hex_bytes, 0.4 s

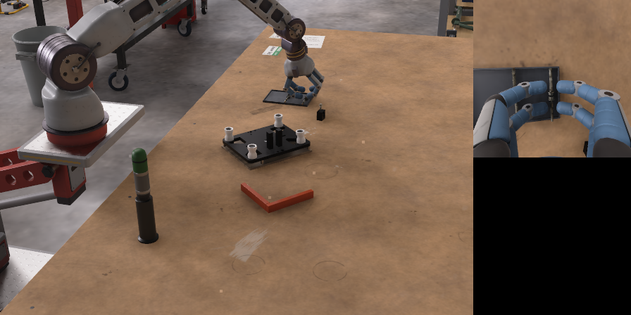R 191 909 2150, 23 96 17, 93 -16 -33, 13, tips 18 -14 131, 18 14 130, -18 14 130, -18 -14 130. Base. Camera 928, -2 46 89, 100 4 0

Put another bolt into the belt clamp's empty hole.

7E27E987A8078077E4E56800800800800800800800800800800800800800800800
